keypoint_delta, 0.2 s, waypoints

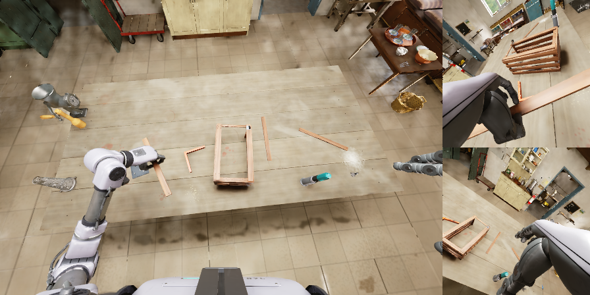R 313 240 2, 0 100 1, 0 -1 100, 96, tips 15 -12 123, 26 105 124, 5 106 125, -16 106 122, -40 102 103. L -298 658 173, -1 100 -6, -77 -5 -64, 10, tips 15 -28 109, 22 -60 110, 5 -45 63, -12 -43 56, -28 -40 51. Base. Head 0 69. Camera 869, 0 93 36, 100 0 0

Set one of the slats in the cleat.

R500500500501500499501500499 L501500500507501506492500493t503486494i499513493m500500500r500500500l500500500 B515444479
